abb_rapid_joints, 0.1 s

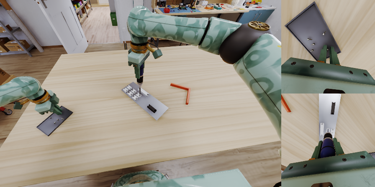R joints 108 15 -92 77 131 -111 41, 562 -51 200, 1 0 -100, -83 55 -1, 33. L joints 78 63 -84 87 106 -89 -25, 509 414 16, 0 0 -100, 97 23 0, 11. Torso joints 251. Base. Camera 179 -9 520, 62 -8 -78, -12 -99 0
T_ROB_R: MoveAbsJ [107.5,14.6,-91.8,76.7,131.5,-110.8,41.4], vmax, fine, tool0;
T_ROB_R: g_MoveTo 33.0;
T_ROB_L: MoveAbsJ [78.4,62.9,-84.5,87.3,106.1,-88.7,-25.3], vmax, fine, tool0;
T_ROB_L: g_MoveTo 11.1;
Set_torso [251.5];
Set_base [0.0,0.0,0.0];

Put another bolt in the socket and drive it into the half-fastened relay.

T_ROB_R: MoveAbsJ [107.6,14.6,-91.8,76.7,131.6,-110.9,41.4], vmax, fine, tool0;
T_ROB_R: g_MoveTo 23.0;
T_ROB_L: MoveAbsJ [78.4,62.8,-84.5,87.3,106.1,-88.8,-25.2], vmax, fine, tool0;
Set_base [0.0,0.2,0.0];
